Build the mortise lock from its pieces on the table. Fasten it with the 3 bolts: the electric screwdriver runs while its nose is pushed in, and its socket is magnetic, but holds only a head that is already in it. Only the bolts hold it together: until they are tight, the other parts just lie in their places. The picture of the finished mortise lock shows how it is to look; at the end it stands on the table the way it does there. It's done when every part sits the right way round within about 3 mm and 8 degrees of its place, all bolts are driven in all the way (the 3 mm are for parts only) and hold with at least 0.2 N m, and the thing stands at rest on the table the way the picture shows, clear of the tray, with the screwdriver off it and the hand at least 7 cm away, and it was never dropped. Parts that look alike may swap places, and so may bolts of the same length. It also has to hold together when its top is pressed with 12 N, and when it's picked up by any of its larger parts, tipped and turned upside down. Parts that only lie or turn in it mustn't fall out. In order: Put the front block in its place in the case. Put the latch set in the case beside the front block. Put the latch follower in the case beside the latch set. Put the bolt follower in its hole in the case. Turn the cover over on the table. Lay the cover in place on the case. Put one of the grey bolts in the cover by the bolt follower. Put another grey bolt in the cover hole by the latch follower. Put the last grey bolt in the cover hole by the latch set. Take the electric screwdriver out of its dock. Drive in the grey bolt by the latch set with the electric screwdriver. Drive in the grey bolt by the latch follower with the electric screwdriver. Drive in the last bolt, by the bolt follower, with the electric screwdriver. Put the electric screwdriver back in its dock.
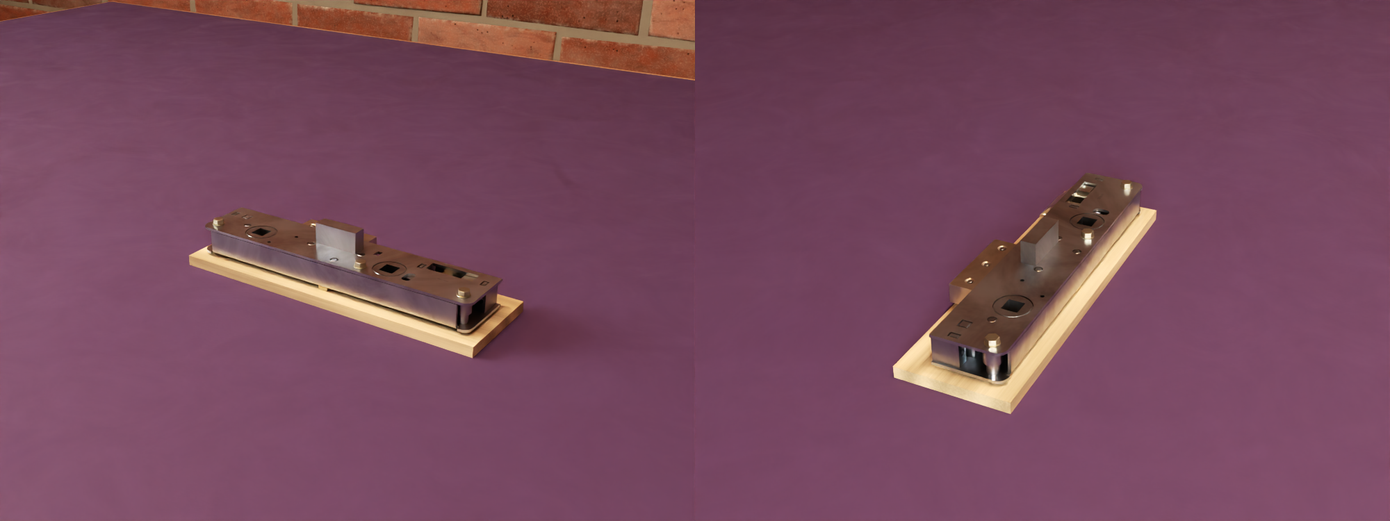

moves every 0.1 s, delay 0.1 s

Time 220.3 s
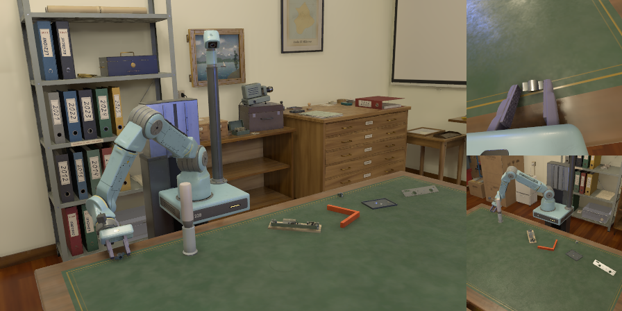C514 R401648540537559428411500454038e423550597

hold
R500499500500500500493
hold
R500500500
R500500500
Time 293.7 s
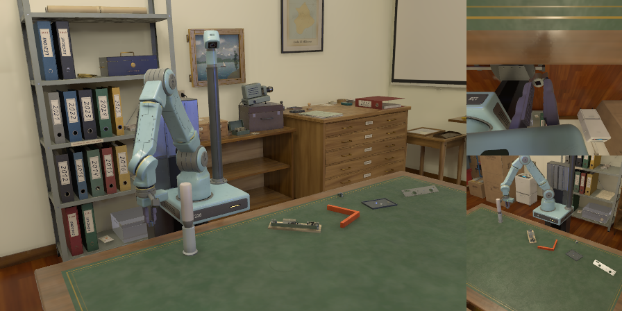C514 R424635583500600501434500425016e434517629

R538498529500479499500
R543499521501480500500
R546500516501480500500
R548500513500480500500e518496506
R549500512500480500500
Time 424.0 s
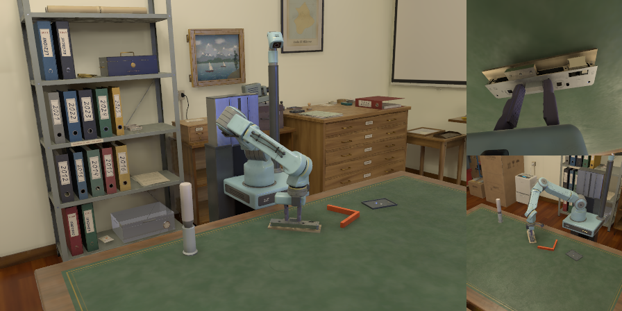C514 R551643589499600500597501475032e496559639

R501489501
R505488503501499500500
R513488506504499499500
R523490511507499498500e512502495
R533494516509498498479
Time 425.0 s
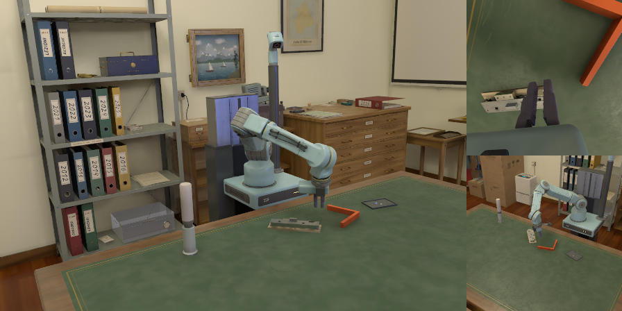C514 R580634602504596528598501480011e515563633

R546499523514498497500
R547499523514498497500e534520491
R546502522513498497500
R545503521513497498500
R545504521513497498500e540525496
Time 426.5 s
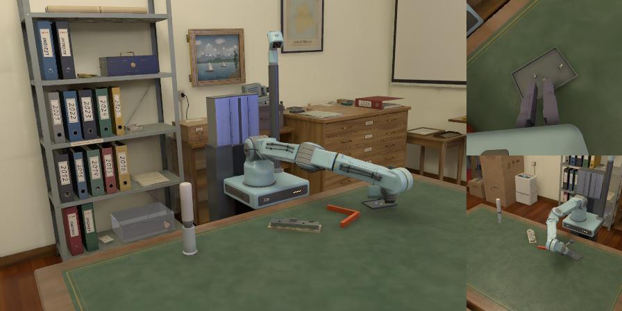C514 R643642632507560580600500492011e571597634

R500502500500500500500
hold
R500500499
hold
hold
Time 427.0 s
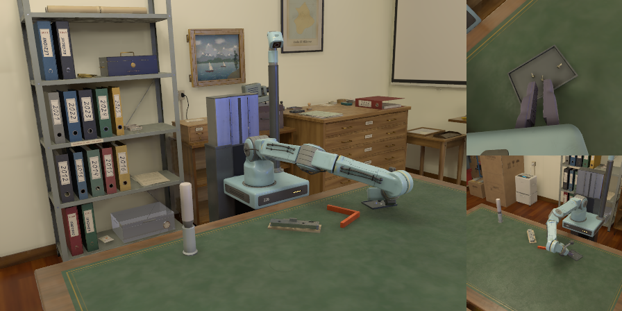C514 R643643632507560580600500492011e572598634

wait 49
R500501502
R500503503
R500503504
R501503504
R501503504
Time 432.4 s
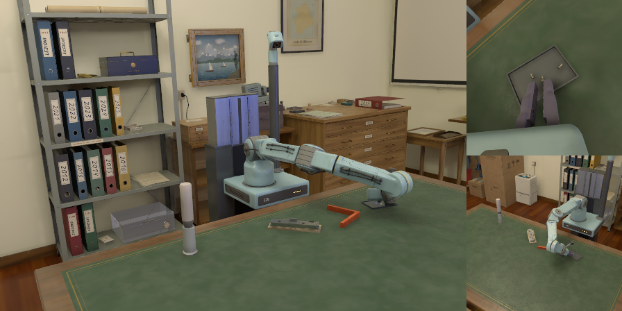C514 R643644634507560580600500492011e571598634

R501504504
R500504504
R500504504
R500504503
R500504502
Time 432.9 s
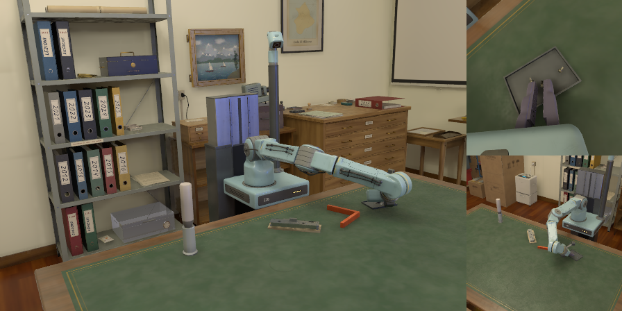C514 R643646636507560580600500492011e570599633

R500504502
R500503501
R500502500e499505499
R500502500500500500495
R500500500
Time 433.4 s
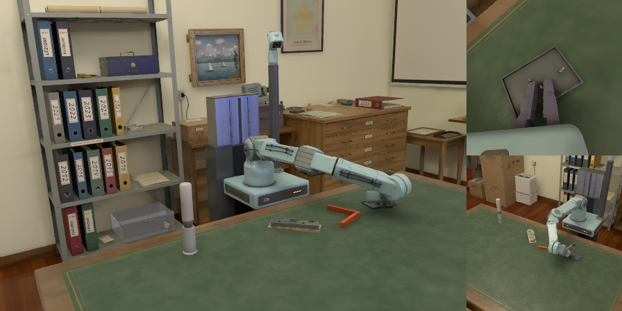C514 R643648636507560580600500492010e569600633

hold
hold
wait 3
R500500500500500500497
hold
hold
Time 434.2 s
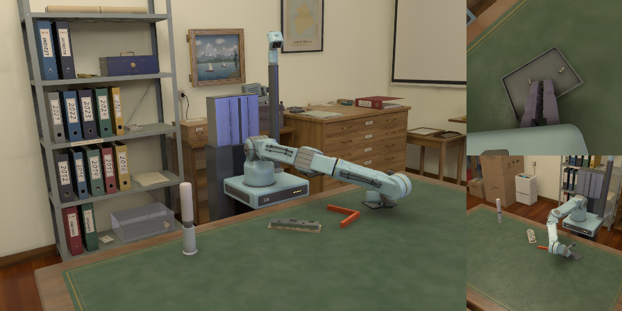C514 R643648636507560580600500492006e569600633

hold
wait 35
R500498500
R500495500
R500490500
R499485500499500500500
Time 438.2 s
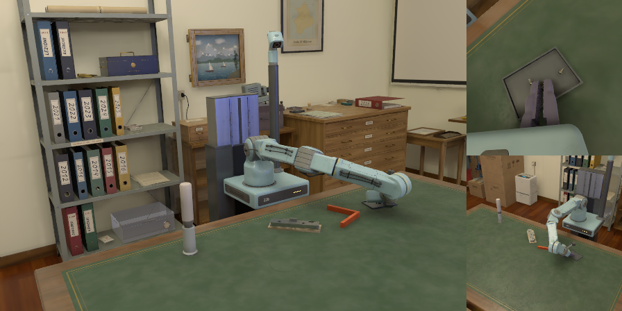C514 R643646636507560580600500492006e569598633

R494481498497498500500
R486480494493496499500
R475485490487494498500
R465490486481491498500
R457494482476489498500
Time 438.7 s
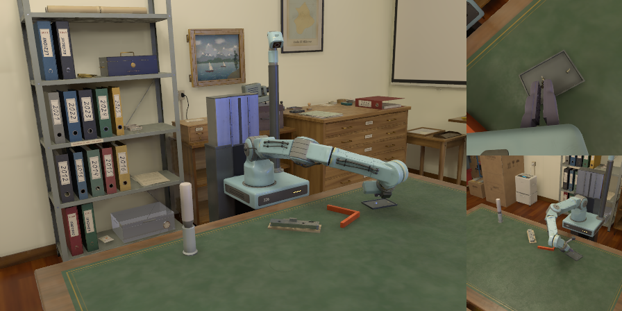C514 R635637633503571570600497499006e559583631

R454497480473487497500e456458499
R451498479472487497500
R452498479473487497500
R452497480474487496500e453464509
R454497480477487496500
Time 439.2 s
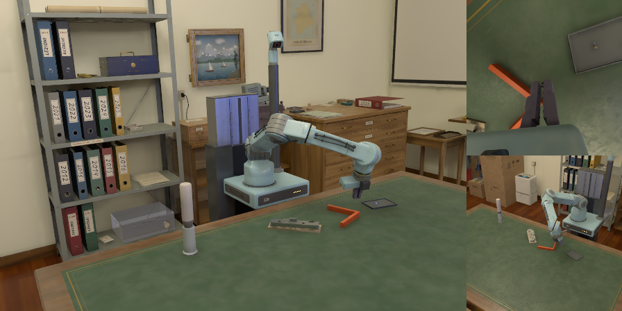C514 R609636622496596526597497525006e534561633

R455496481482487496500
R455496482488487496500e455483510
R454497482493487497500
R453498483497487499500e459495508
R454500485498487499500
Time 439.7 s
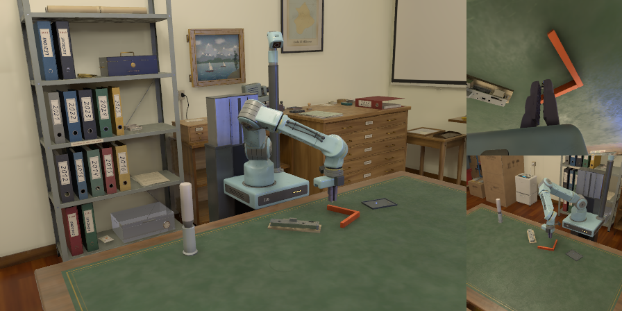C514 R583634612500600500587500549006e510553639

R455502484497487497500
R455502484495487496500e455502511
R456503484494487494500
R455503484493487492500
R454502484493487492500e449512518
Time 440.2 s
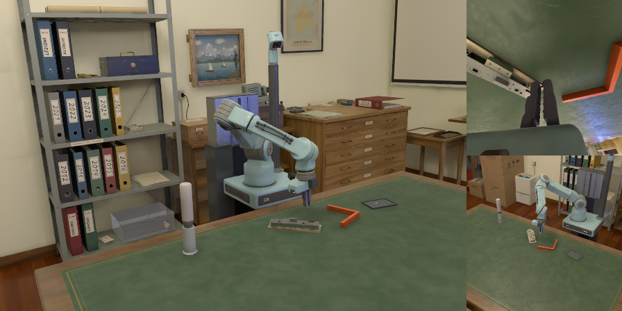C514 R558636603509599493572498569006e486554646

R454502483493487492500
R455503483493487491500
R459503485494488491500
R464505487495489493500e464524515
R473509490496492495500
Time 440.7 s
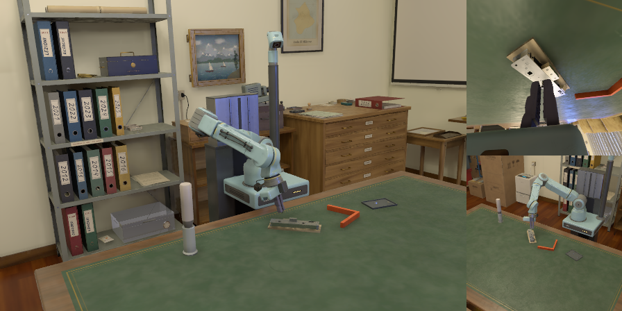C514 R534637595528595485553498585006e461565656

R484510494497495497500
R493509497
R498507499
hold
R500501500500500499500
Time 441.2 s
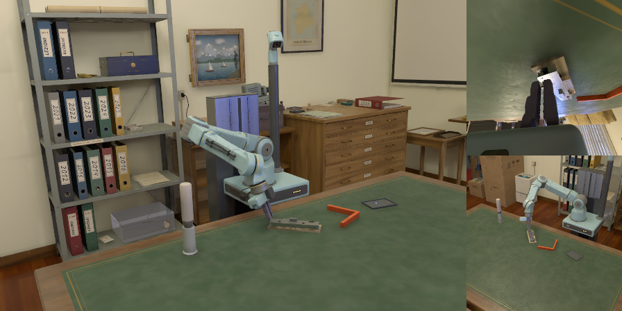C514 R528641593532593484547499588006e457570657

hold
hold
hold
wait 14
R500501500
hold
